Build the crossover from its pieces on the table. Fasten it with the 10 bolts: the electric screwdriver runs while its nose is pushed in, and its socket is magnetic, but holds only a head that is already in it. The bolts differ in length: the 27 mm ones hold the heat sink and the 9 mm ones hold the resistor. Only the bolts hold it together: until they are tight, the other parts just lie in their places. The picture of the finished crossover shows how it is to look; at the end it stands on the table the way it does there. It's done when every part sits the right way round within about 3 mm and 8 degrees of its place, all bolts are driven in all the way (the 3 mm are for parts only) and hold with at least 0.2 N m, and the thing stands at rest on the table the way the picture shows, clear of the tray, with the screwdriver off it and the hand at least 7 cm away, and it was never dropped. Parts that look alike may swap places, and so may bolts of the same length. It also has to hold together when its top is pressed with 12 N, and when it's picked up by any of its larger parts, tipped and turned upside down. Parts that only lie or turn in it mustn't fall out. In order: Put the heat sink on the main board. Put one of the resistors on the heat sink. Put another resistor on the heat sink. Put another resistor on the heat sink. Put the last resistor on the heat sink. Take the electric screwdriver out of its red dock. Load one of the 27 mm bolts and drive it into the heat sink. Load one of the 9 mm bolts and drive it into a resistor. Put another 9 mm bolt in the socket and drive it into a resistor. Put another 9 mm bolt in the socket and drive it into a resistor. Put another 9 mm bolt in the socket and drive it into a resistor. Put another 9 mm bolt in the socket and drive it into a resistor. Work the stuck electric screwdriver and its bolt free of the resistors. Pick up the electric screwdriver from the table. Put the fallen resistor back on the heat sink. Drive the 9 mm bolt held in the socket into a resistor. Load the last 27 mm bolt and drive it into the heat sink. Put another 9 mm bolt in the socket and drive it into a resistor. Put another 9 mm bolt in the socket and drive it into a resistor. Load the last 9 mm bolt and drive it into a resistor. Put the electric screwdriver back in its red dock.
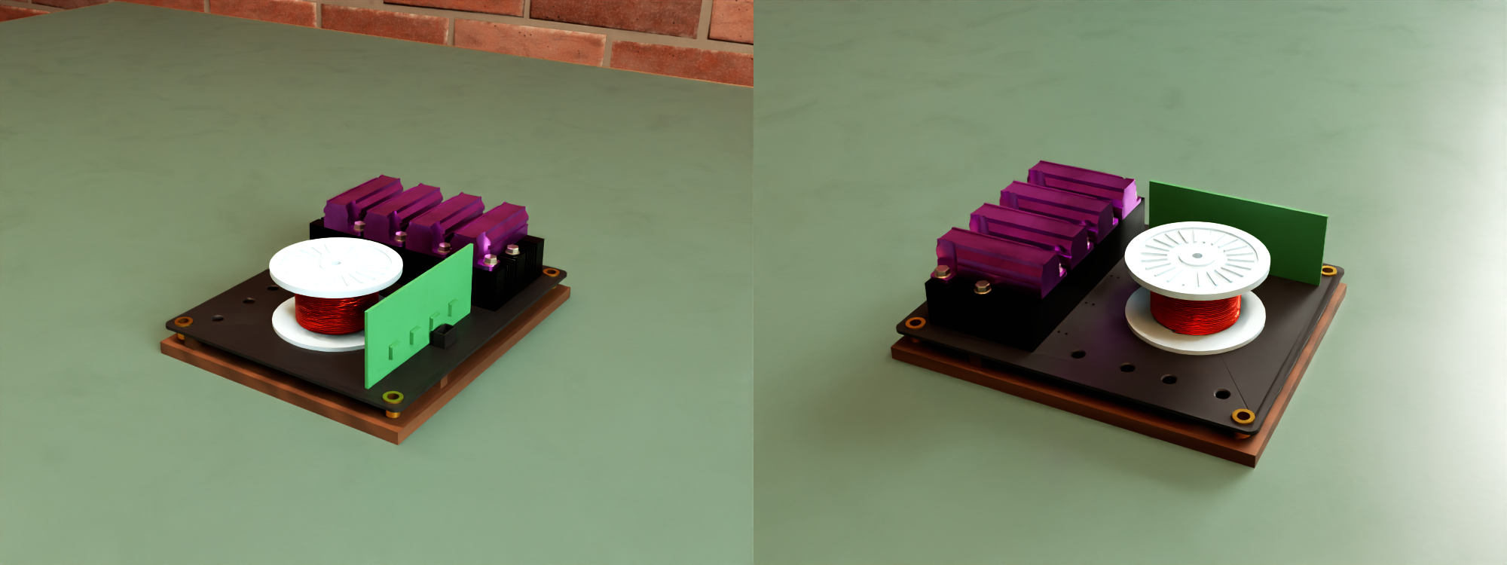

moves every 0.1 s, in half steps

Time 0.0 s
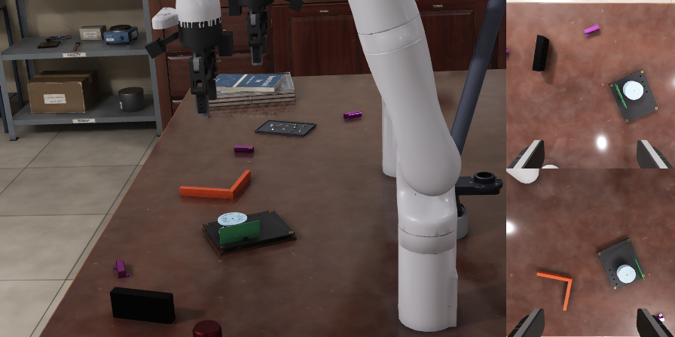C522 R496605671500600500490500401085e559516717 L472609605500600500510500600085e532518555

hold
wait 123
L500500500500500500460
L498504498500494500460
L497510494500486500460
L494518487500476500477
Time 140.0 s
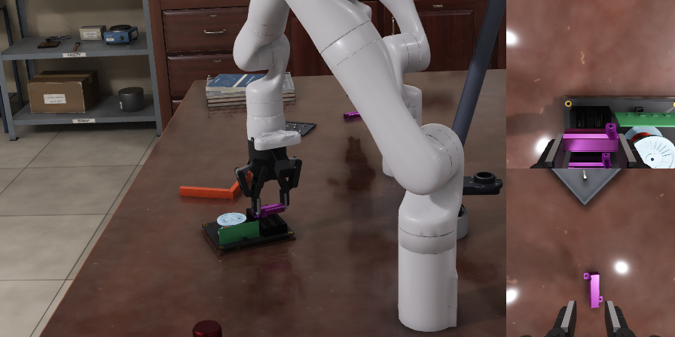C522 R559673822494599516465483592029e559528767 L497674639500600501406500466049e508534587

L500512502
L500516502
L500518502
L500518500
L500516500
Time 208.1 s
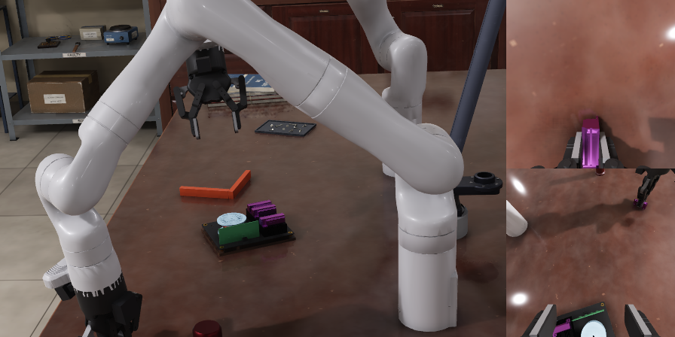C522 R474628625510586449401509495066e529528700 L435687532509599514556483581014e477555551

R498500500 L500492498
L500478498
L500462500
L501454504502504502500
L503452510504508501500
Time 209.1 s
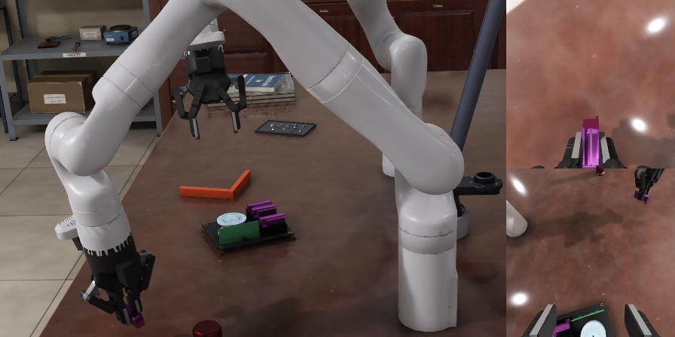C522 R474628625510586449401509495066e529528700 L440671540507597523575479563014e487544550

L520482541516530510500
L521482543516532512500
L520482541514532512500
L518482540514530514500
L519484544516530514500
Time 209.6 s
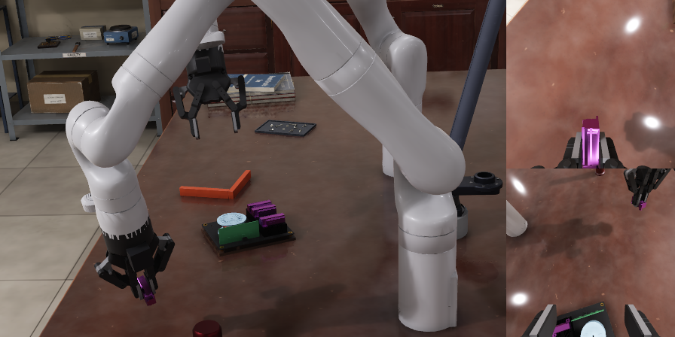C522 R474628625510586449401509495066e529528700 L445667551505594534591482537014e494538545

L521484543514532514500e524484474
L520484541514532514500
L518482540515530516500
L522482539515528516500
L520480541515528518500
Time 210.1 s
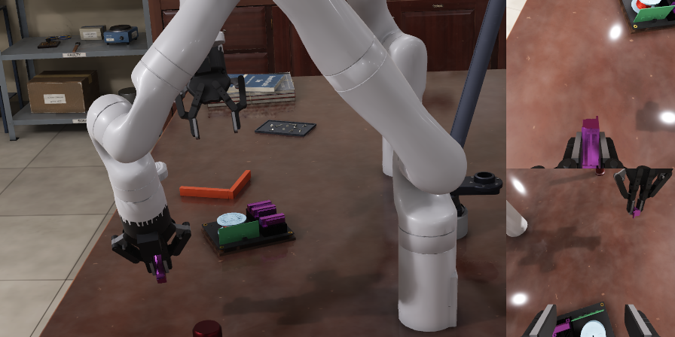C522 R474628625510586449401509495066e529528700 L450662562503590544599493508014e500534540

L520482539513530518500
L520484537513530518500
L520482541515528518500
L520484541515526520500
L520484541513528520500
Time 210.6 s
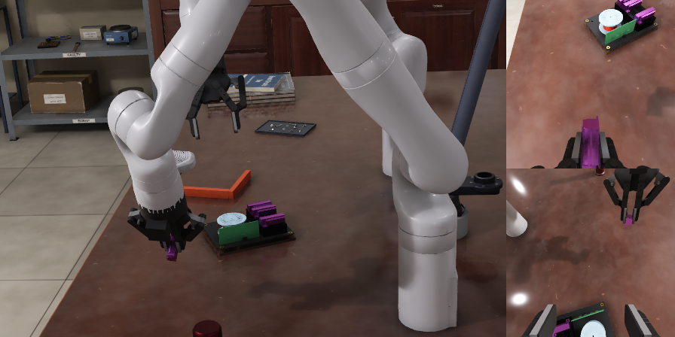C522 R474628625510586449401509495066e529528700 L455658573500584554598511482014e506532536

L518482540512528523500
L520482541514526522500
L520484541514526522500
L520484541514526522500
L520482541514526522500
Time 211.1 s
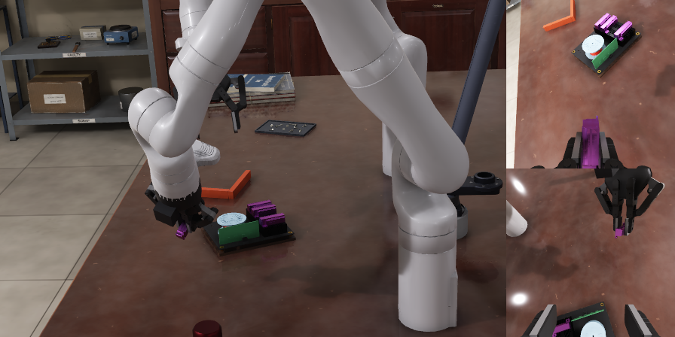C522 R474628625510586449401509495066e529528700 L460654583499578562588531463014e510530532

L520482541512524524500
L518482542512522526500
L521482543512524526500
L520482539512524526500
L520482539512522526500
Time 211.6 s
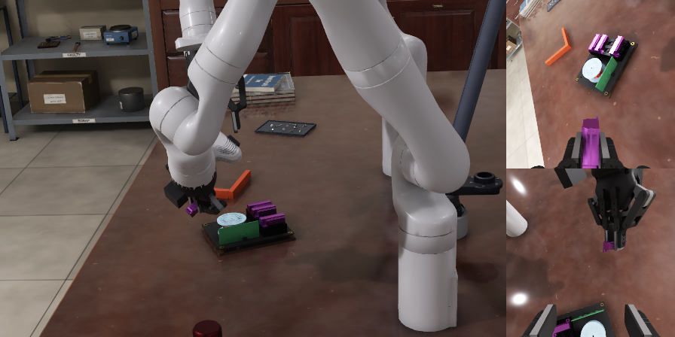C522 R474628625510586449401509495066e529528700 L466649595496570571566556449014e514529528

L520484539512520526500
L518484540512522526500
L518482542510522529500
L518482540510520529500
L520482541510518529500
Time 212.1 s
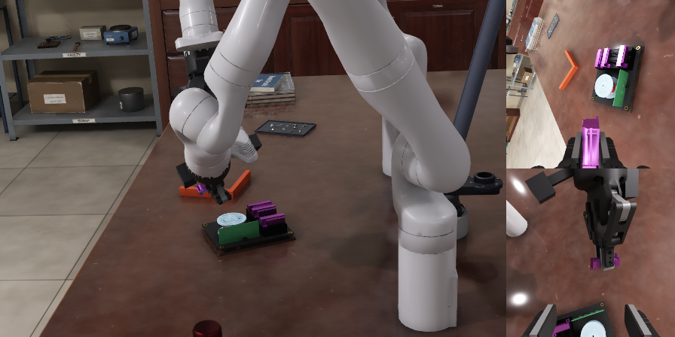C522 R474628625510586449401509495066e529528700 L471645606493562578539574445014e515530523

L520484537512518528500
L520484535510518529500
L515486530510514525500
L512488526507512519500
L509492519506508513500
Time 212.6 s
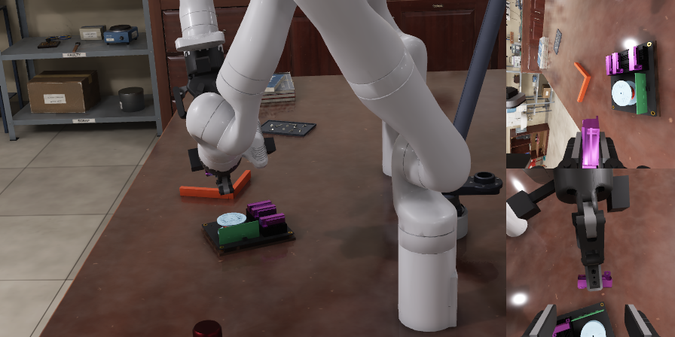C522 R474628625510586449401509495066e529528700 L475641614492554584514584447014e514533517

L506494513503504508500
hold
hold
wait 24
R500502498
R501508494498502500500
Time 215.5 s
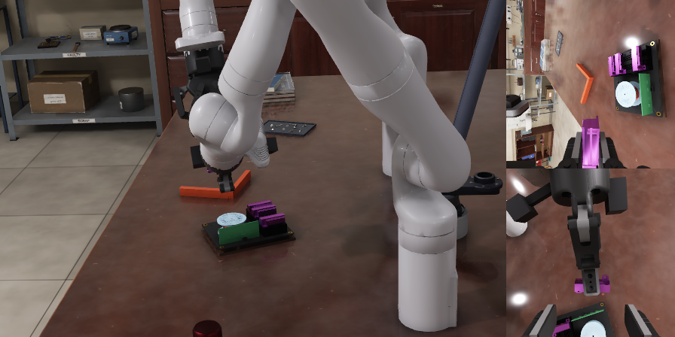C522 R474628625510586449401509495066e529528700 L475641615492553584512585448014e514534516

R502518490
R502528486
R501534480500502498500
R502538475
R504536475
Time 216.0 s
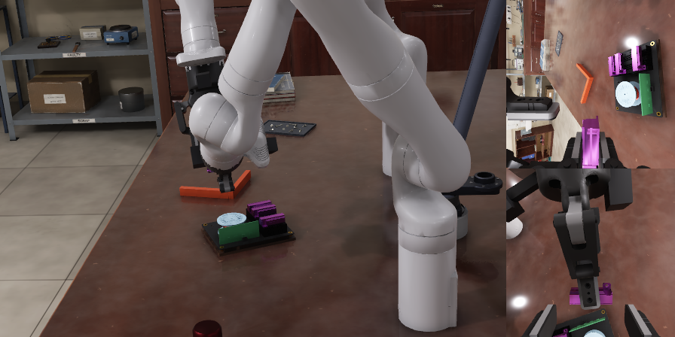C522 R474635620510585448401510497066e525530698 L475641615492553584512585448014e514534516

R505532481
R504522485
R501514492e498504490
R501508496
R500504500
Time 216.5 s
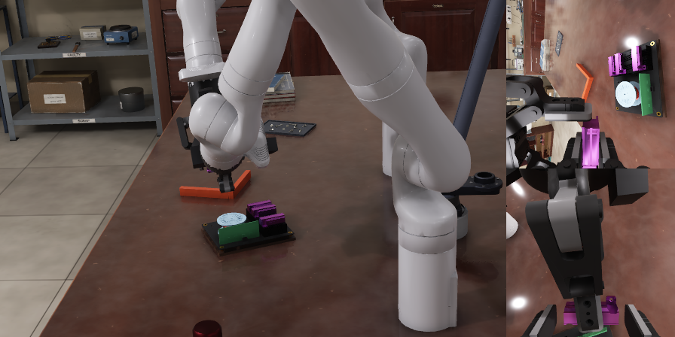C522 R475640617510585449401510497066e524532695 L475641615492553584512585448014e514534516

hold
R500500498498500500460
R500500500498500500460
R498500500500500500460
hold
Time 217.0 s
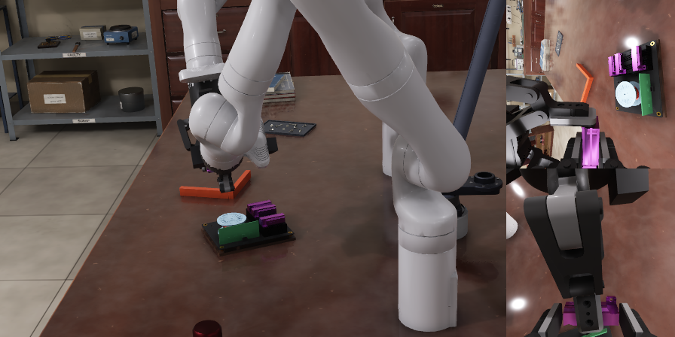C522 R475641617510585448401510497049e523532695 L475641615492553584512585448014e514534516

R500500500500500500490 L500498500500500502500
R500500500500500500490
R500500500500500500490
L500500500
hold
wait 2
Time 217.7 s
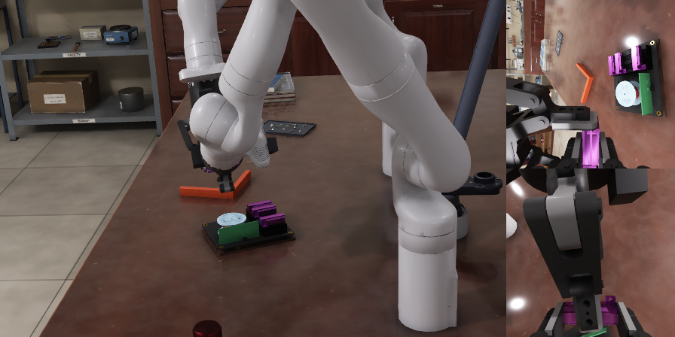C522 R475641617510585448401509497049e524532695 L475641615491553584511585448014e514534516

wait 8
L500500500500500500515
L500500500500500500509
hold
hold
hold
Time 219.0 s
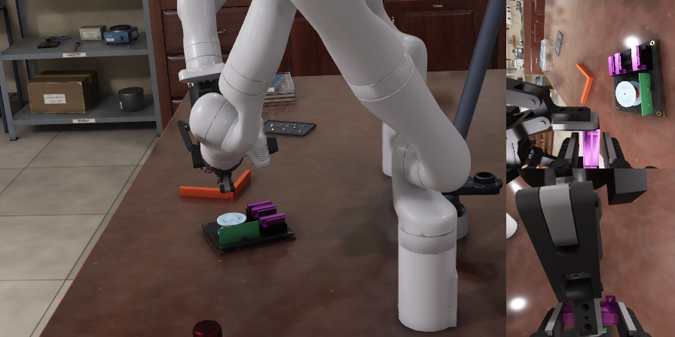C522 R475641617510585448401510497049e523532695 L475641615491553584511585448024e514534516

hold
L499496496
L502488484
L503478465500500500512
L504468449
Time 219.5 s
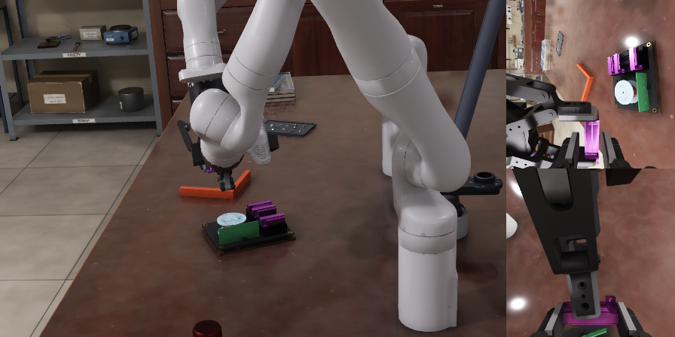C522 R475641617510585448401510497049e523532695 L476637610491553584511585448024e518531516

L505462439e561474501
L506462436
L508470448
L504484471
hold
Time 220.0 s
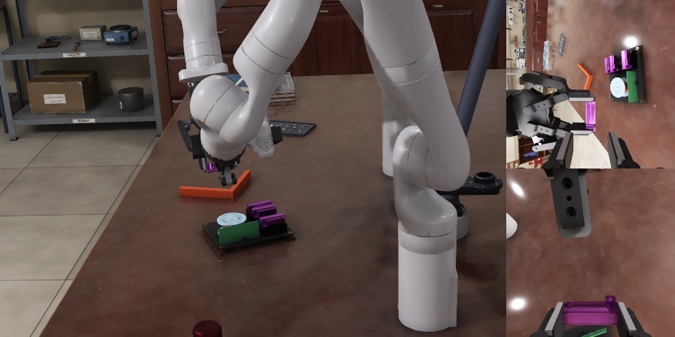C522 R475641617510585448401510497049e523532695 L477630598491553584511585448035e531526518

hold
hold
hold
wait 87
L500500500500500500520
L499498492498500500500
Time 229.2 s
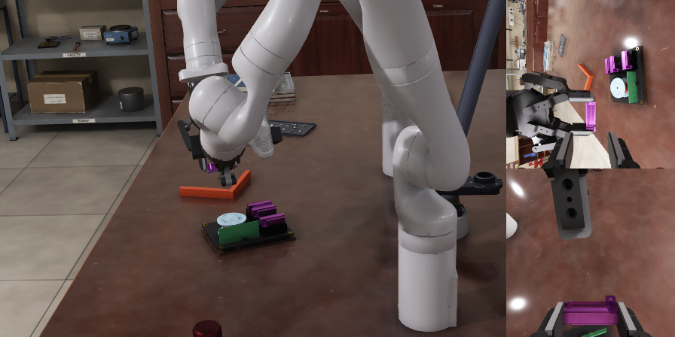C522 R475641617510585448401510497049e523532695 L477630598491553584511585448037e531526517

L499496480496500499500
R503504506502498502500 L498492460491498497500
R508510513507496503500 L499488439485498494500
R520522523513492506500 L500486419481498493500
R530536538522488511500 L500486405477498493500
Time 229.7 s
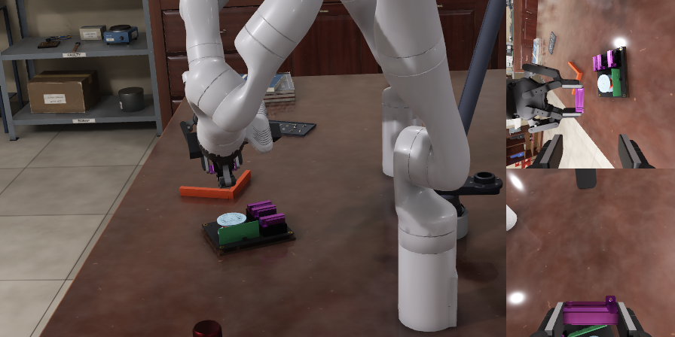C522 R477643619510587452400508494049e525532694 L477628586492561579515579440055e538522523

R541550554530482514500 L498490397474496492500
R546554566535478517500 L496494395474496492500
R551558569539476516500 L494500396474496492500
R553560569539476514500 L494502396474496492500
R548560561536478513500 L495502398474496492500
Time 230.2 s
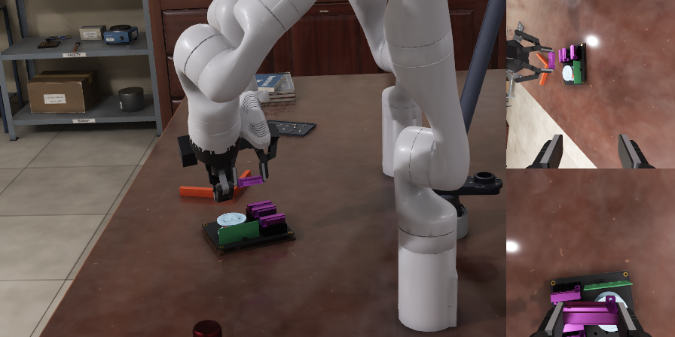C522 R489657635504598481403500476049e534529688 L476626559493577563522563425055e543519529

R538560553532482509500e525508450 L494502396472496492500
R530558536523486507500 L494504394473496494500
R518552524515492504500 L494506392473494494500
R510542511 L496508391472494492500e494504487
R505528503 L498508393472494492500
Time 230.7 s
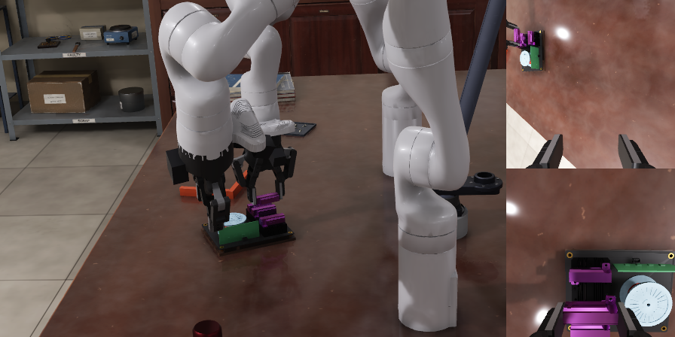C522 R495671644500600499406500466049e535532678 L475627532495590543530543414055e542520527

R502516500 L498508395473494494500
L500508395473494496500
L500510397473494496500
L501512399475494496500
L499516403475494496500
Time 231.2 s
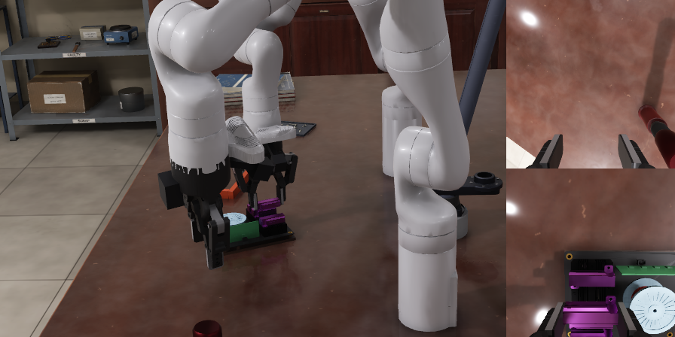C522 R496673644500600499406500466049e534533677 L475629505497598522536521409055e540521524

L499520403473494496500
L497522411475496496500
L496522424479496497500
L495518442484496498500
L496512460488498500500
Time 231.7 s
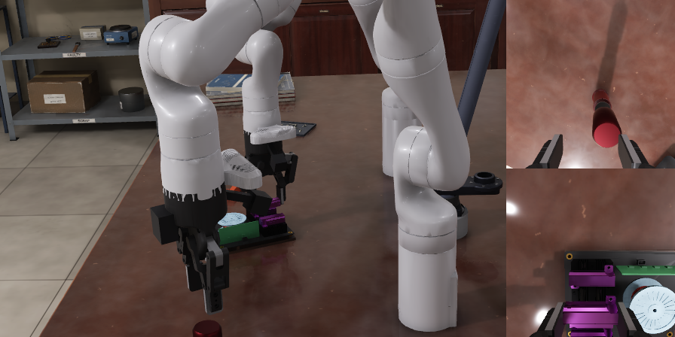C522 R496673644500600499406500466049e535533677 L475634484500600505541504409055e535523521

L497506480
L501504492
hold
hold
hold
hold
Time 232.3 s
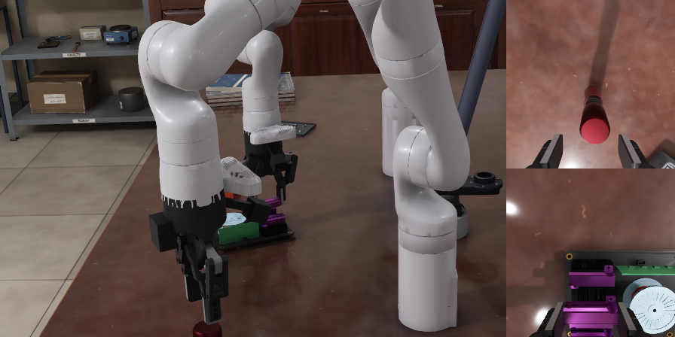C522 R496673644500600499406500466049e535533677 L475635481500600501541501409055e535524521

hold
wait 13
R498504498
R498508498
R500514500
R500516500
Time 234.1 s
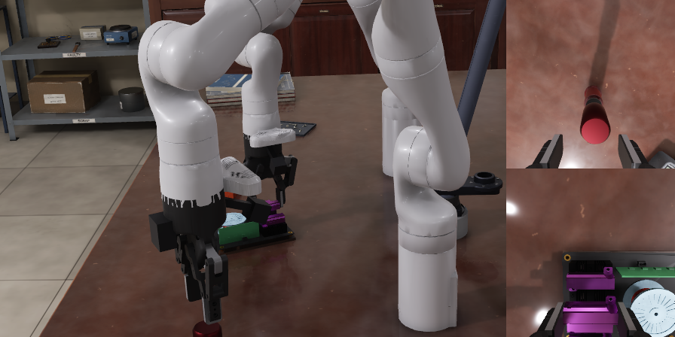C522 R495675644500600499406500466049e534534676 L475635481500600501541501409055e535524521

R500518500
R498518500
R500516500
R500512500
R500508498500500502500
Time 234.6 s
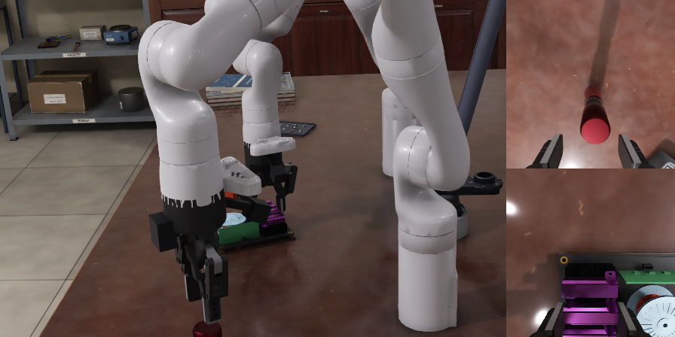C522 R495679644500600499406500466049e531536675 L475635481500600501541501409055e535524521

R500506500
R500506500
hold
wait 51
R500504500500500498515
R500504500500500498508
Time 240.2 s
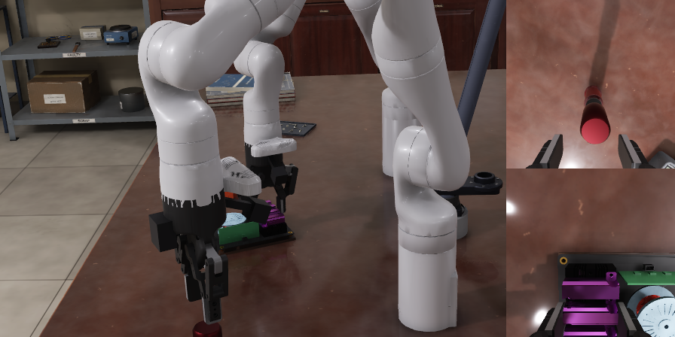C522 R495680644499600499406499466049e532536674 L475635481500600501541501409055e535524521

hold
R500502500500500500500
hold
hold
R500496498
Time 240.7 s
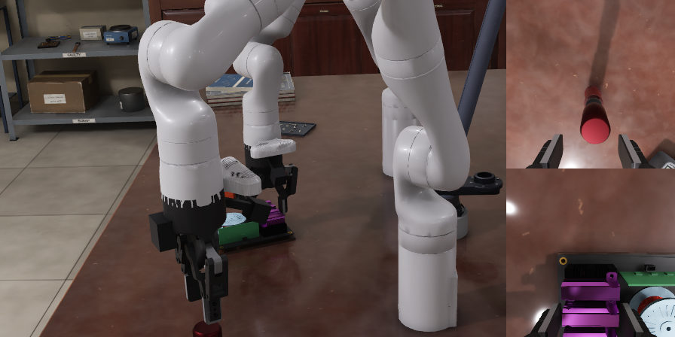C522 R495680644500600499406499466057e531536674 L475635481500600501541501409055e535524521

R500490498
R500478500
R502464500
R499452506500502500500
R499446520500504500500
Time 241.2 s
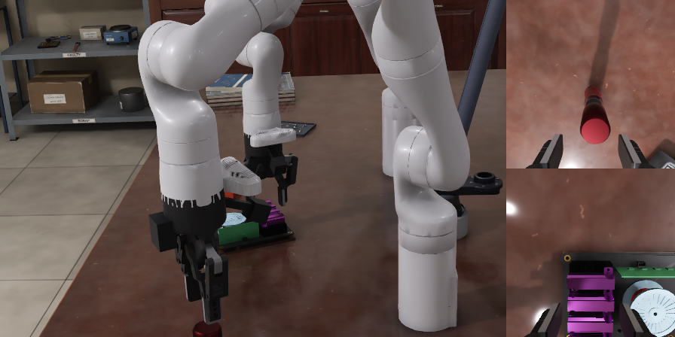C522 R495673644500600499406499466057e535533677 L475635481500600501541501409055e535524521

R497452545500508500460
R498464567500510500460e525472543
R499480585502512500460
R500490593500514498460
R499498597500516498480
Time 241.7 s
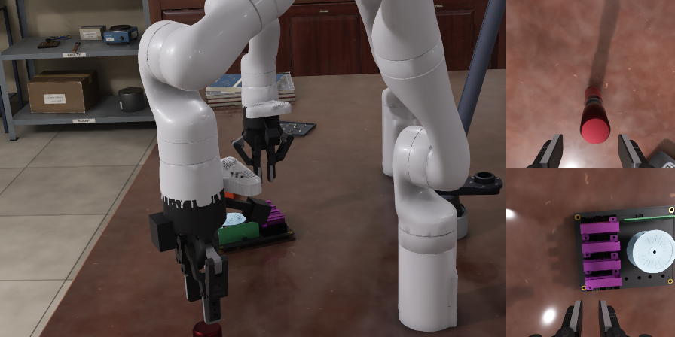C522 R495665662500600499403499475009e540526689 L475635481500600501541501409055e535524521

R501500601500518500500
R503502603502516500500
R502502607502516500500
R502502607502516500500
R504502607500518500500e506492540
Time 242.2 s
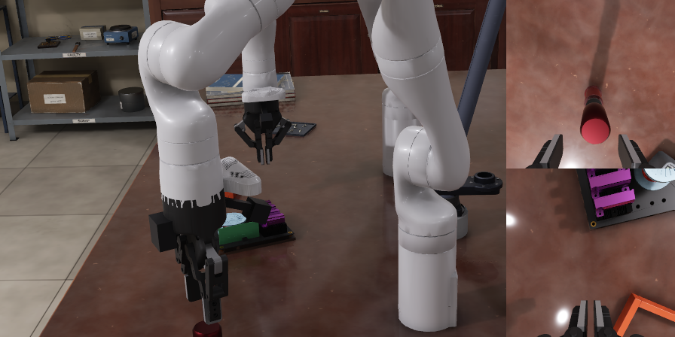C522 R495665689500600499400500490006e541522702 L475635481500600501541501409055e535524521

R504502605500518500500
R504502603500516500500
R503500601502516500500
R505500600502516500500
R507500602502516500500
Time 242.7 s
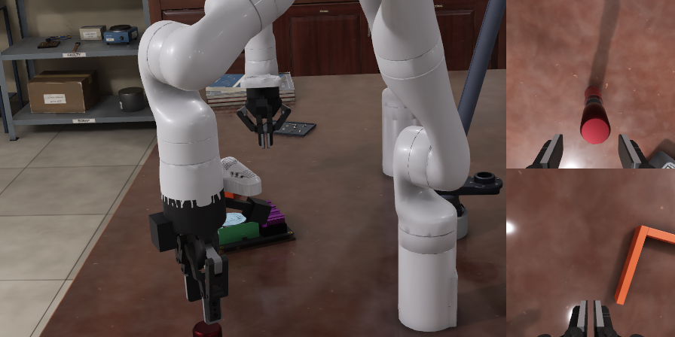C522 R496666715500600499400500505006e541521712 L475635481500600501541501409055e535524521

R514500603500516500500
R514498603500518500500
R513498601502518500500e493502531
R513500601502516498500
R516500603500516498500
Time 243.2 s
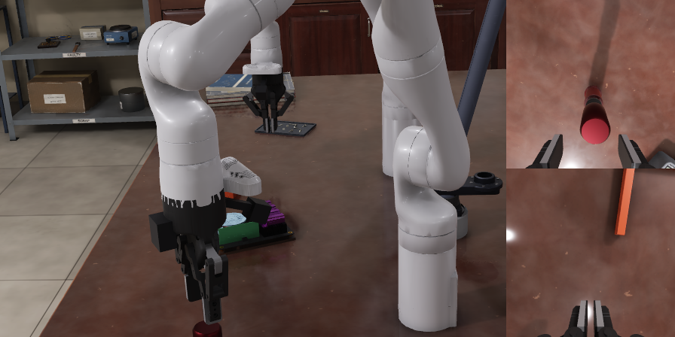C522 R500665739500600499402500519006e540521722 L475635481500600501541501409055e535524521

R516498603500516500500
R518500603502516500500
R518502603502516500500
R516502603502518500500e480514541
R515500601500518500500
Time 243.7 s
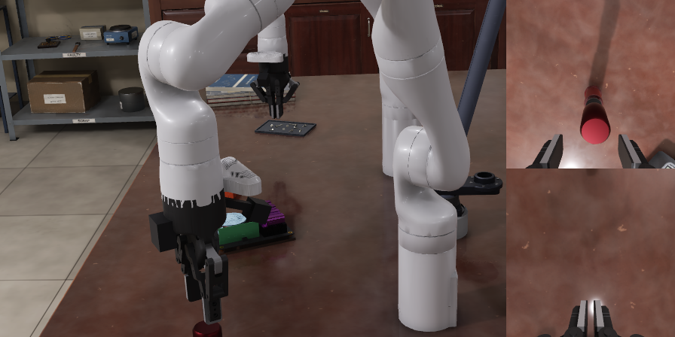C522 R504665769500600500406500535006e537523734 L475635481500600501541501409055e535524521

R519500598500516500500
R523498600500516500500
R523498600502516500500
R522500602502516500500e483522549
R522500602500516500500
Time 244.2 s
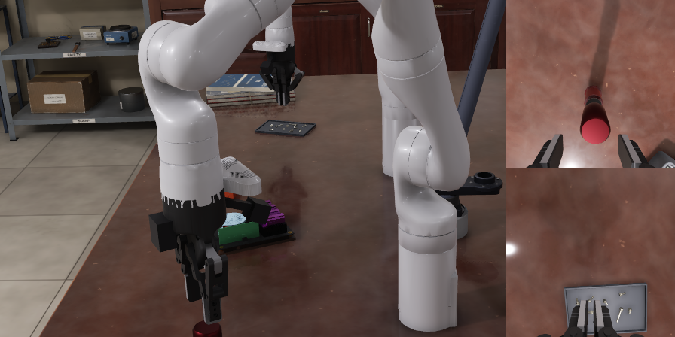C522 R510665795500600500412500548006e534528747 L475635481500600501541501409055e535524521

R523502598500516500500
R519500586500514500500
R514502565500510500500
R511500547502508500500
R506502527
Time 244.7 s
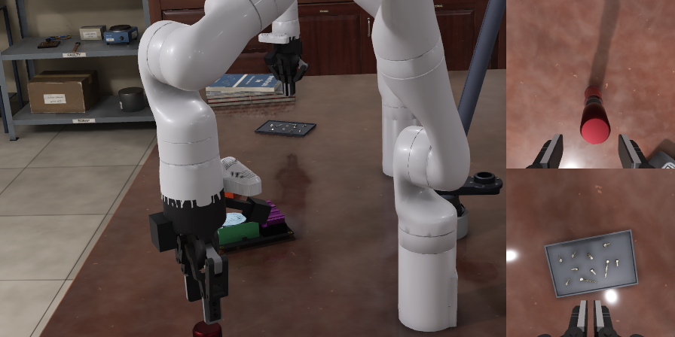C522 R514665815500600500418501558006e532533759 L475635481500600501541501409055e535524521

R502500512
R501500504
hold
hold
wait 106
R498502500500502500500
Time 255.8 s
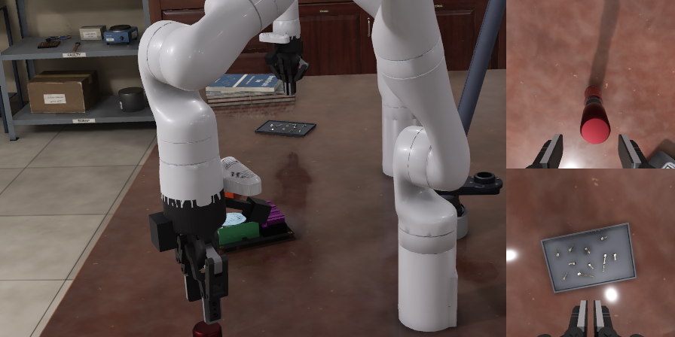C522 R515665816500600500419500558006e532534760 L475635481500600501541501409055e535524521

R485522496500506500500 L500506498
R469548493500510500500e461528512 L502512498
R458566490500510500500 L502524498
R459562494500512500500 L501530496
R473542494 L501540496500500498500e491510481
